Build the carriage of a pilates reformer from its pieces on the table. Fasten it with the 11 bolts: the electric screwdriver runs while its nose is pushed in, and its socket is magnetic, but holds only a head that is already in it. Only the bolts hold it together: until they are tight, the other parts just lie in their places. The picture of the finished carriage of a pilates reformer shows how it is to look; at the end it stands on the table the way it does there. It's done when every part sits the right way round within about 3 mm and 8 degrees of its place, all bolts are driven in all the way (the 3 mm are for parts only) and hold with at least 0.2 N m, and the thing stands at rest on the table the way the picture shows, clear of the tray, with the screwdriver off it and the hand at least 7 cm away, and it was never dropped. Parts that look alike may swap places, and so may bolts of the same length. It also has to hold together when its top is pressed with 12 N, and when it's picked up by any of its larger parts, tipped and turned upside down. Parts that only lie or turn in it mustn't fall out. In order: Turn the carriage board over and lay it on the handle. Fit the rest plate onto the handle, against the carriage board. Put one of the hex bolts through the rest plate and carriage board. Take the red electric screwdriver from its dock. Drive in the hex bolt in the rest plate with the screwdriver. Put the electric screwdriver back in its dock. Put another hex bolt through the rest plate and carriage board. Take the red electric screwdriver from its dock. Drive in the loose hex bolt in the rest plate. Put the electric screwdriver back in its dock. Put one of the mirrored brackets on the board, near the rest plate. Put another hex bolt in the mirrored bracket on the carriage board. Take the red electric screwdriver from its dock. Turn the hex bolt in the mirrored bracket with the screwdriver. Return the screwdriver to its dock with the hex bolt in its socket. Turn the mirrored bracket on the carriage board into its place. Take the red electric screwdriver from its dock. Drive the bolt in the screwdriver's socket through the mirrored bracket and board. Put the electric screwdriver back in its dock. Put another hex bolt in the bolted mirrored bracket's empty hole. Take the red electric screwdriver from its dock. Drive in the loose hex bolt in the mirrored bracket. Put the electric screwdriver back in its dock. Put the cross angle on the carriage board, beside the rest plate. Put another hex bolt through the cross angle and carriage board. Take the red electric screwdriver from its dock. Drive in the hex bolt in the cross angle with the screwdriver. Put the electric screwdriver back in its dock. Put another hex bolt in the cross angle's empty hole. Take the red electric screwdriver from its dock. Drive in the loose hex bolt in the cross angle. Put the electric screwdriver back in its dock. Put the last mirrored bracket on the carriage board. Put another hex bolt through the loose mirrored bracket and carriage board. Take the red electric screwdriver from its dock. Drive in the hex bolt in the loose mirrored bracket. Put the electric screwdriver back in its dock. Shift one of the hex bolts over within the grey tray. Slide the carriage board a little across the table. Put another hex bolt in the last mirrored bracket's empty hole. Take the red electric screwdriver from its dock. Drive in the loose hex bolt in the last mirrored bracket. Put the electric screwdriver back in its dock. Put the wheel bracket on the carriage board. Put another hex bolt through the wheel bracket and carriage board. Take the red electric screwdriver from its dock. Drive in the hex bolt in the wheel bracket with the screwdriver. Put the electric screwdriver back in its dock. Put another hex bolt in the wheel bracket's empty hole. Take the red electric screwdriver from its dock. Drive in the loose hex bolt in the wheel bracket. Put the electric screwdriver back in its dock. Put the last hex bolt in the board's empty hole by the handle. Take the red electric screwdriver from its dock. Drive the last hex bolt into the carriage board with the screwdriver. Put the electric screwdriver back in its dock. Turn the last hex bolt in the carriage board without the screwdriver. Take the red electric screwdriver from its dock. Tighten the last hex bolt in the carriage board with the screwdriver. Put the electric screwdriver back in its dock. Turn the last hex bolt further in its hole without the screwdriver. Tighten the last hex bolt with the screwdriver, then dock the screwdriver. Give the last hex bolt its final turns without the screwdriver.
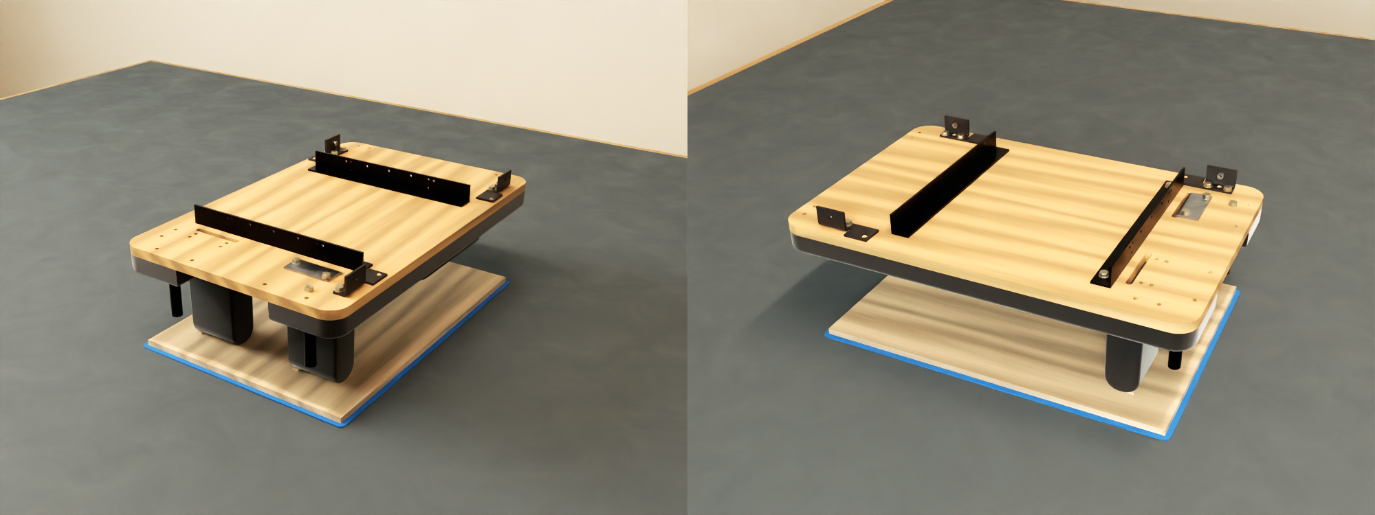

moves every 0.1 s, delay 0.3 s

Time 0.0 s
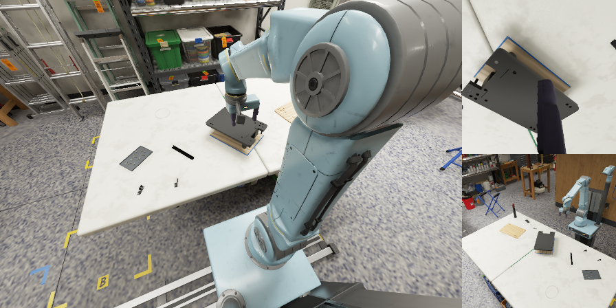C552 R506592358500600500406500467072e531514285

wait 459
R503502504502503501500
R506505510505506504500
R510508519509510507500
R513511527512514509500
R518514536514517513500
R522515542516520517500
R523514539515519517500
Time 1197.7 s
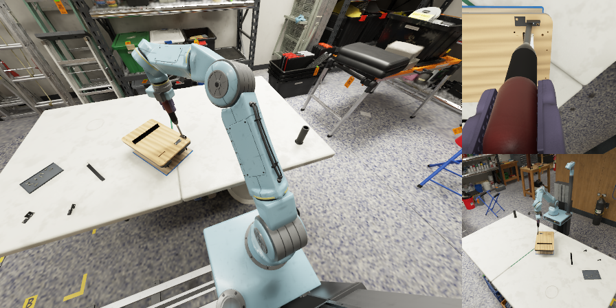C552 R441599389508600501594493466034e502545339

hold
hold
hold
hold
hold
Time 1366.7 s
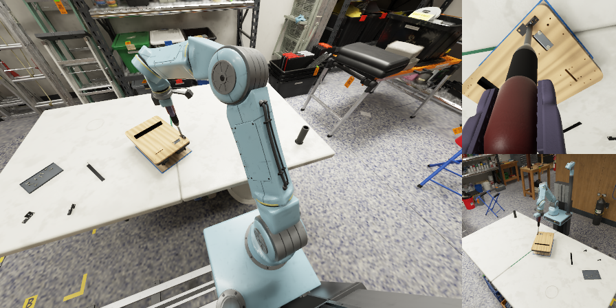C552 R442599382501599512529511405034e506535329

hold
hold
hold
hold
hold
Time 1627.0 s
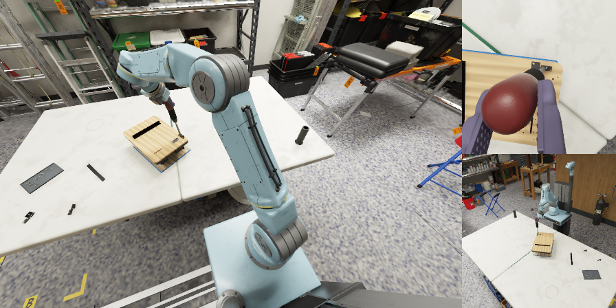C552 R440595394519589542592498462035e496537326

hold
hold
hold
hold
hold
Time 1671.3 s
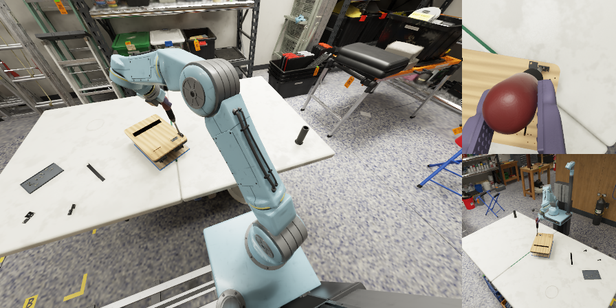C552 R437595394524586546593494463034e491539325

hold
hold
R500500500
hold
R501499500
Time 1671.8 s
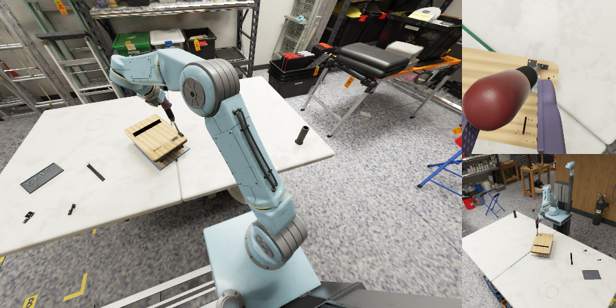C552 R437595393524586545593493463046e491539325

R502499499
R502499499
hold
hold
hold
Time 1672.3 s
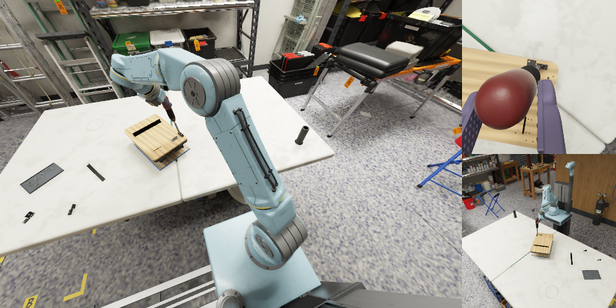C552 R437595393524586544593493463046e492539325

hold
hold
hold
hold
hold
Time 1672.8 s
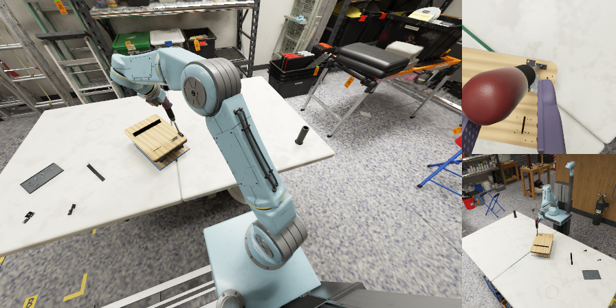C552 R437595393524586544593493463046e492539325

hold
hold
hold
hold
hold
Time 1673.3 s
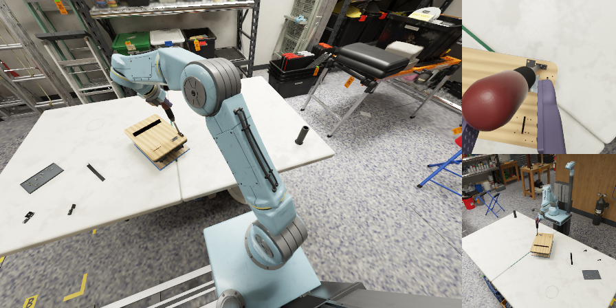C552 R437595393524586544593493463046e492539325

hold
hold
hold
hold
hold
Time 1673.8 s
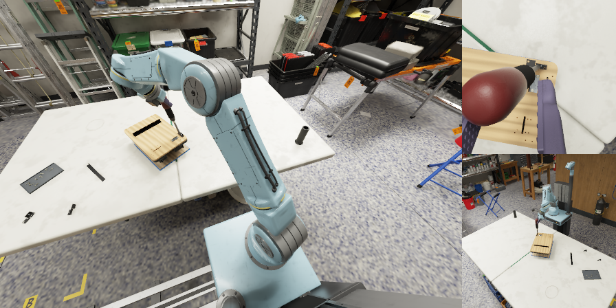C552 R437595393524586544593493463046e492539325

hold
hold
hold
hold
hold
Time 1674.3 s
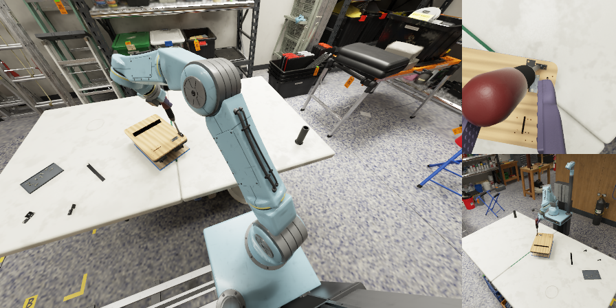C552 R437595393524586544593493463046e492539325

hold
hold
hold
hold
hold
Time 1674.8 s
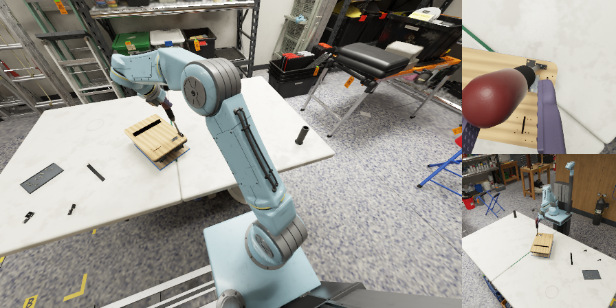C552 R437595393524586544593493463046e492539325

hold
hold
hold
hold
hold
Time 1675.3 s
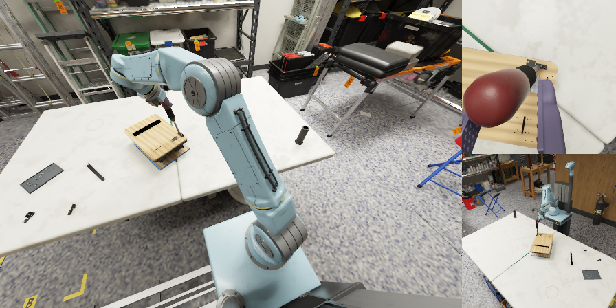C552 R437595393524586544593493463046e492539325

hold
hold
hold
hold
hold
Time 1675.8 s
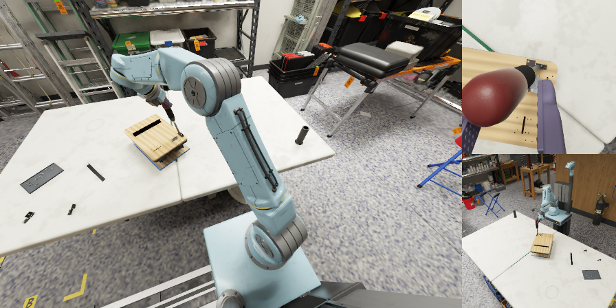C552 R437595393524586544593493463046e492539325

hold
hold
hold
hold
hold
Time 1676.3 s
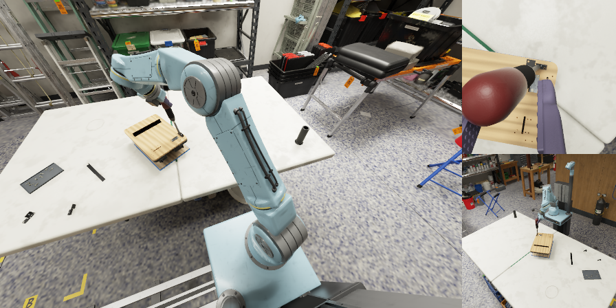C552 R437595393524586544593493463046e492539325

hold
hold
hold
hold
hold
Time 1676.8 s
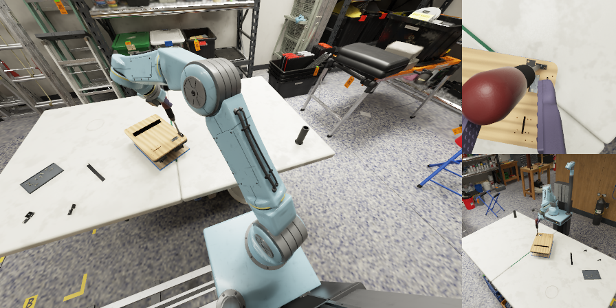C552 R437595393524586544593493463046e492539325

hold
hold
hold
hold
hold
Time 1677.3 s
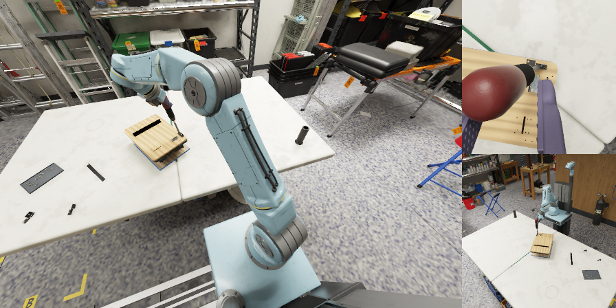C552 R437595393524586544593493463046e492539325

hold
hold
hold
hold
hold
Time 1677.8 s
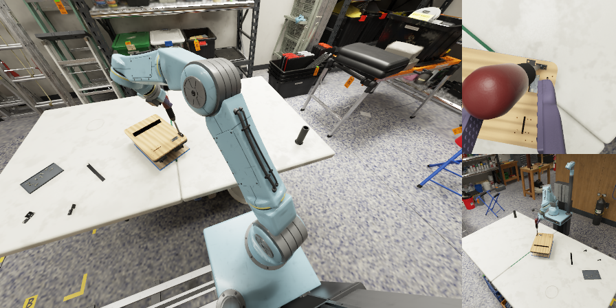C552 R437595393524586544593493463046e492539325

hold
hold
hold
hold
hold
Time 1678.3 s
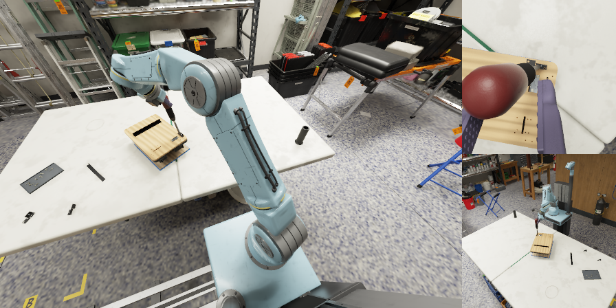C552 R437595393524586544593493463046e492539325

hold
hold
hold
hold
hold
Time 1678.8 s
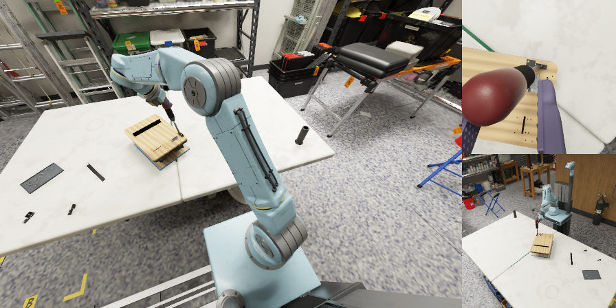C552 R437595393524586544593493463046e492539325

hold
hold
hold
hold
hold
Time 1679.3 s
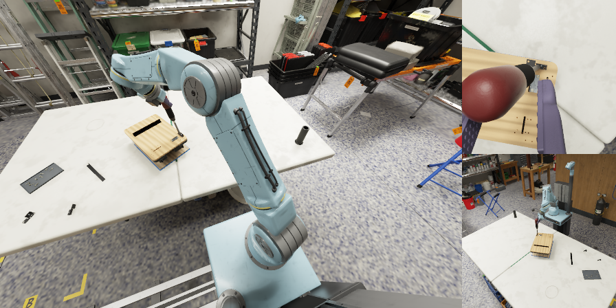C552 R437595393524586544593493463046e492539325

hold
hold
hold
hold
hold
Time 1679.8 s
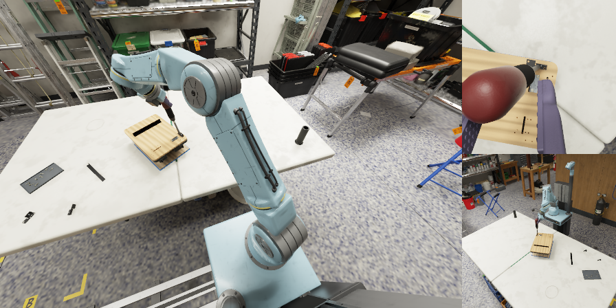C552 R437595393524586544593493463046e492539325

hold
hold
hold
hold
hold
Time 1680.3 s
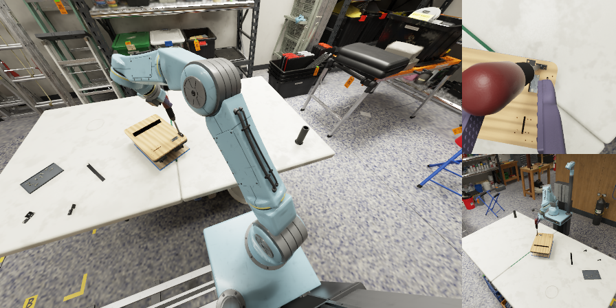C552 R437595393524586544593493463046e492539325

hold
hold
hold
hold
hold
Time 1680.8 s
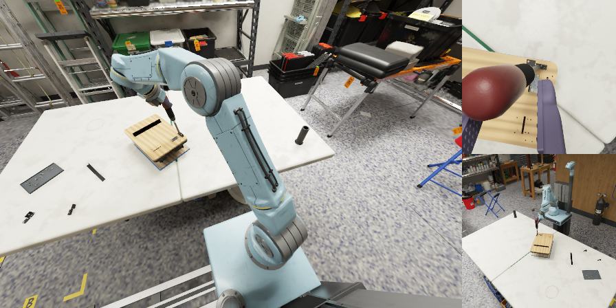C552 R437595393524586544593493463046e492539325

hold
hold
hold
hold
hold
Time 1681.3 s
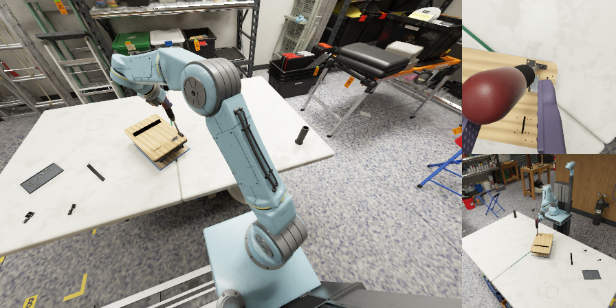C552 R437595393524586544593493463046e492539325

hold
hold
hold
hold
hold
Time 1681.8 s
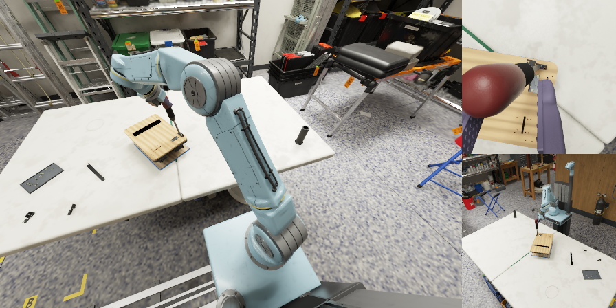C552 R437595393524586544593493463046e492539325

hold
hold
hold
hold
hold
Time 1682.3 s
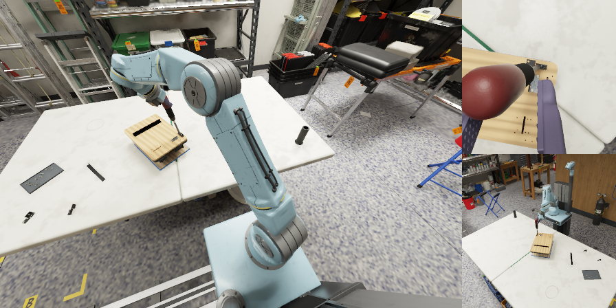C552 R437595393524586544593493463046e492539325

hold
hold
hold
hold
hold
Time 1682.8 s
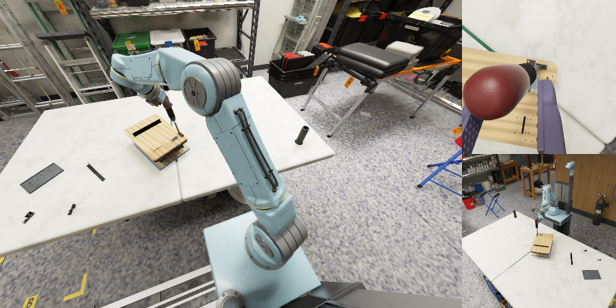C552 R437595393524586544593493463046e492539325

hold
hold
hold
hold
hold
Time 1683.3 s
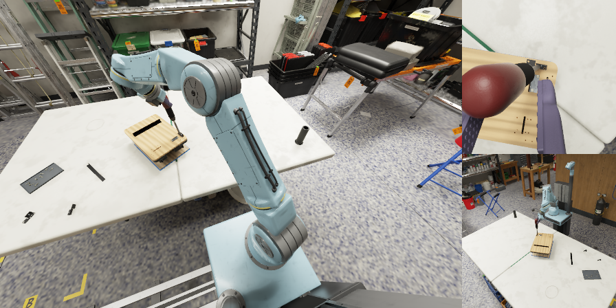C552 R437595393524586544593493463046e492539325

hold
hold
hold
hold
hold
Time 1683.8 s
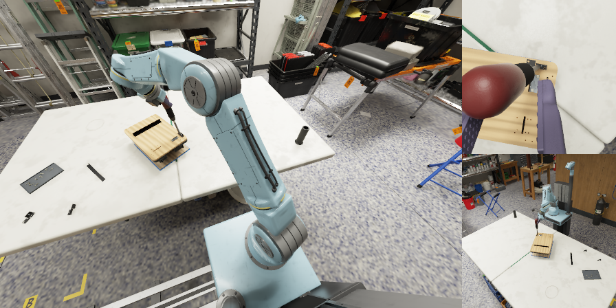C552 R437595393524586544593493463046e492539325

hold
hold
hold
hold
hold
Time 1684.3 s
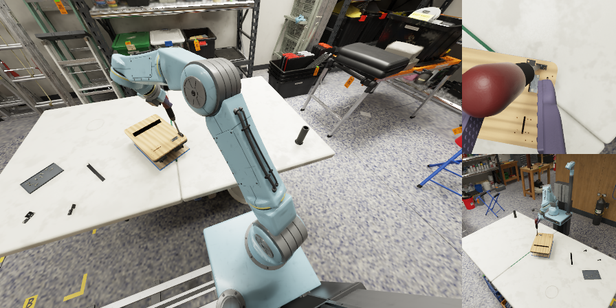C552 R437595393524586544593493463046e492539325

hold
hold
hold
hold
hold
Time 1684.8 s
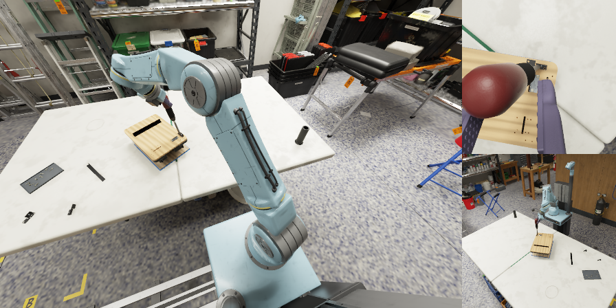C552 R437595393524586544593493463046e492539325

hold
hold
hold
hold
hold
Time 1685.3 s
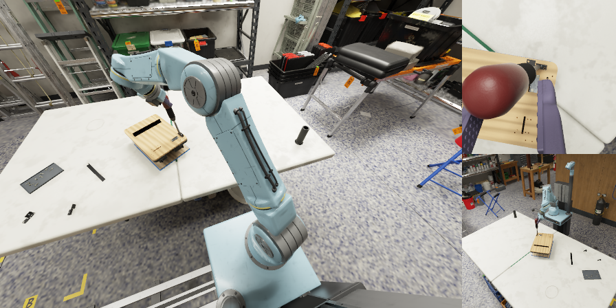C552 R437595393524586544593493463046e492539325

hold
hold
hold
hold
hold
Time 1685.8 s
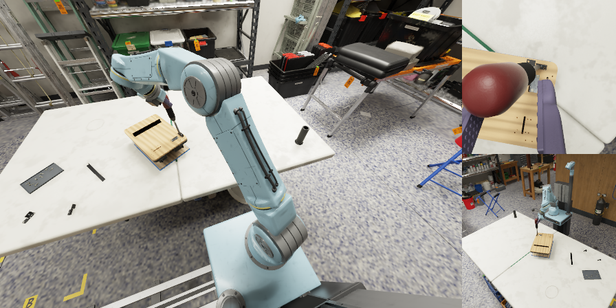C552 R437595393524586544593493463046e492539325

hold
R501500500500500500510
hold
R500500500
hold
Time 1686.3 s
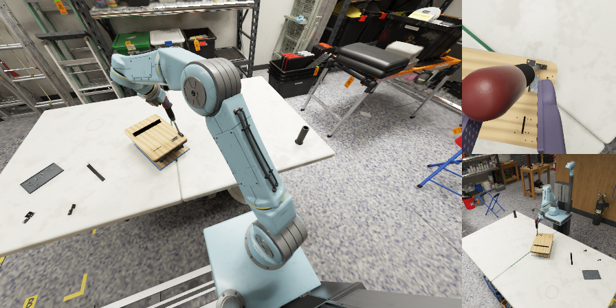C552 R437595393524586544593493463046e492539325

R500500500498500501500
R501498500494501503500
R502497500491501504500
R501498501489501504500
R500499501489501504500
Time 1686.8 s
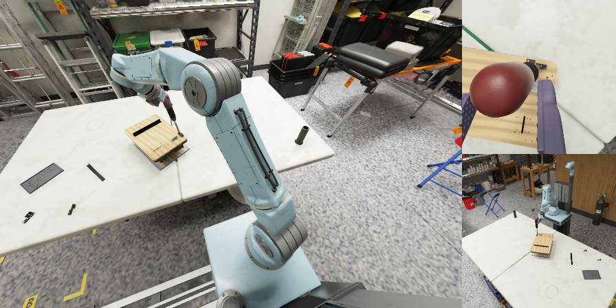C552 R437595393523587543593493463056e492539326

R501500502490501504500
R501500501489501504500
R501502501489501504500
R501503501490501504500
R501503500490502504500
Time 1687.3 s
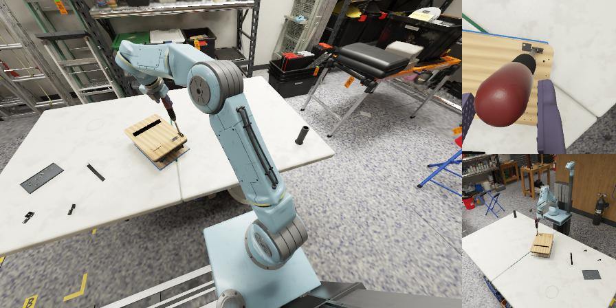C552 R438594393517595526593494463056e494542330

R501505501489502503500
R501506501489501504500
R501505500491500503500
R501503500
hold
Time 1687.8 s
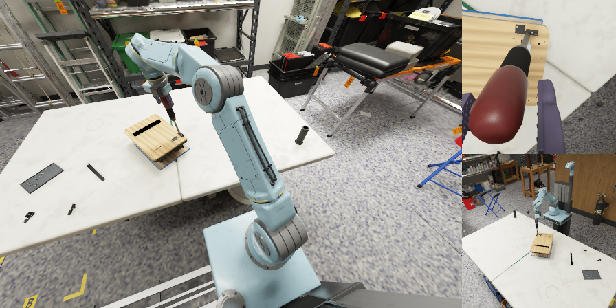C552 R439595394510599506592493462056e494547337

R500500500
hold
hold
hold
hold
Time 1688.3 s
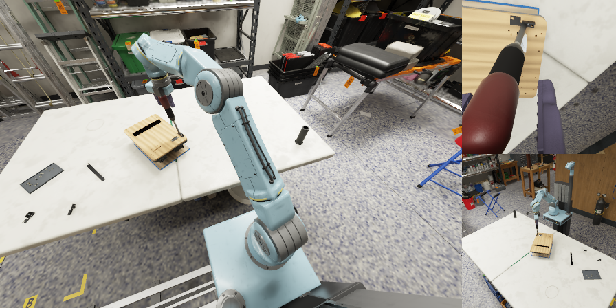C552 R439597394508600498592492462056e494549339

hold
hold
hold
hold
hold
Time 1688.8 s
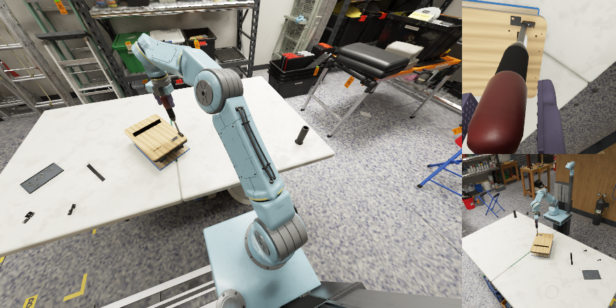C552 R439597394508600498592492462056e494549339

hold
hold
hold
hold
hold
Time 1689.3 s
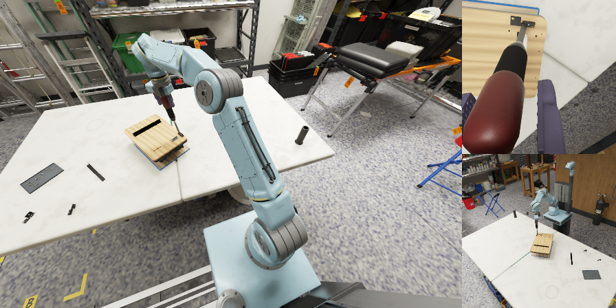C552 R439597394508600498592492462056e494549339

hold
hold
hold
hold
hold
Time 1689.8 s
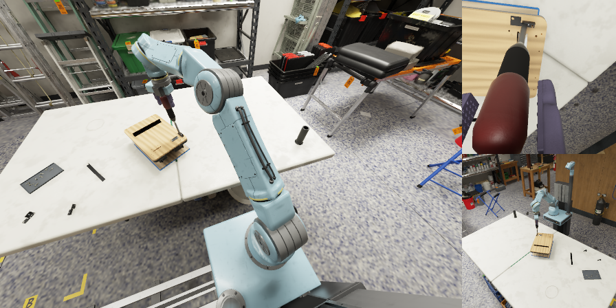C552 R439597394508600498592492462056e494549339

hold
hold
hold
hold
hold
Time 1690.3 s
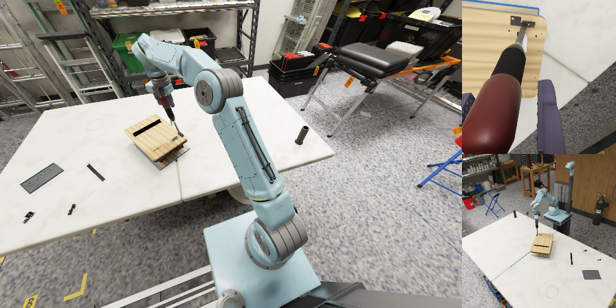C552 R439597394508600498592492462056e494549339

hold
hold
hold
hold
hold
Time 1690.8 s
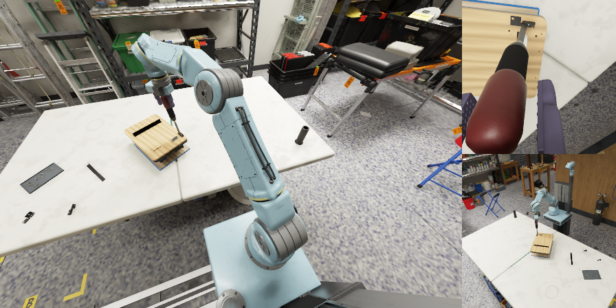C552 R439597394508600498592492462056e494549339

hold
hold
hold
hold
hold
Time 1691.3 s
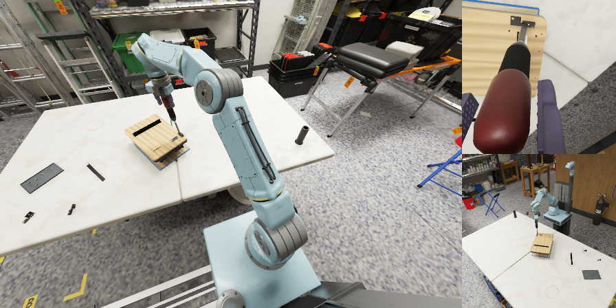C552 R439597394508600498592492462056e494549339

hold
hold
hold
hold
hold
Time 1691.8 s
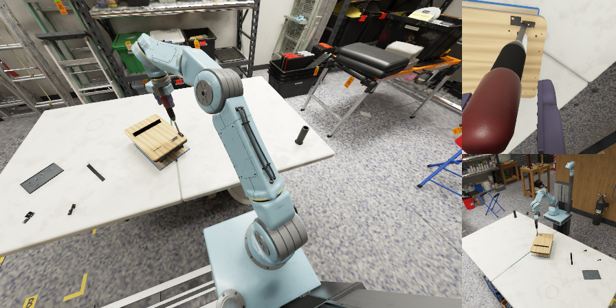C552 R439597394508600498592492462056e494549339

hold
hold
hold
hold
hold
